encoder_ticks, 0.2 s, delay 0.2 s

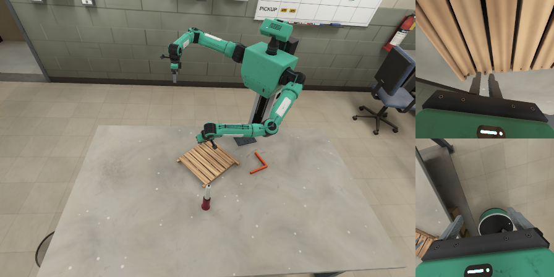R joints 109 68 -101 99 -82 95 -106, 558 -442 252, -1 0 -100, -69 -73 0, 106. L joints 67 14 -61 57 80 -88 -74, 724 47 57, -12 -38 -92, 94 -34 1, 18. Torso joints 573. Base. Camera 1427 715 1127, -51 -46 -73, -72 69 8
3290,2821,899,3179,1117,3134,848,106,2806,2203,1358,2691,2963,1047,1205,18,573,0,0,2048

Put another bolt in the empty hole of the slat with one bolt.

3290,2822,899,3179,1117,3134,848,106,2809,2242,1323,2855,2911,1005,1338,18,573,0,0,2048
